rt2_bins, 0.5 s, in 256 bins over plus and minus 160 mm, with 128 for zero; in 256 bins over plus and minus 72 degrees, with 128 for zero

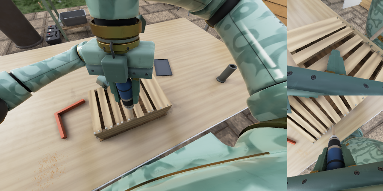R 333 -46 244, -18 10 -98, -50 -87 0, 32. L 461 -78 96, -63 -53 -57, -64 77 0, 0. Base. Head -24 57. Camera 195 -28 455, 50 -22 -84, -41 -91 0

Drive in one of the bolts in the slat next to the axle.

0 128 132 125 128 128 128 204 128 128 128 128 128 128 255 128 128 128 128 128
